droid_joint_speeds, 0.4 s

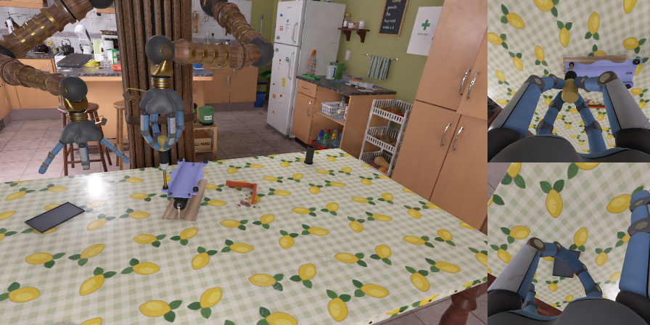R joints 86 58 -117 121 49 -86 41, 465 -349 888, 0 0 -100, 100 5 0, 0, tips 0 -7 162, 135 0 166, 0 7 162, -136 0 166. L joints 13 67 -85 89 66 -93 91, 652 -100 1029, 2 -2 -100, -95 -30 -1, 24, tips 0 27 177, 21 -1 178, 0 -16 177, -20 -1 177. Torso joints 499. Base. Camera 1577 -231 1394, -83 37 -42, 38 92 6

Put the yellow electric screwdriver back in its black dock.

[0.00, 0.00, 0.00, 0.00, 0.00, 0.00, 0.00, 1.00, 0.000, 0.000, 0.000, 0.000, 0.000, 0.000, 0.000, 0.000, 0.000, 0.000, 0.000, 0.000, 0.00, 0.00, 0.00, 0.00, 0.00, 0.00, 0.00, 0.96, 0.000, 0.000, 0.000, 0.000, 0.000, 0.000, 0.000, 0.000, 0.000, 0.000, 0.000, 0.000, 0.000, 0.000, 0.000, 0.000]
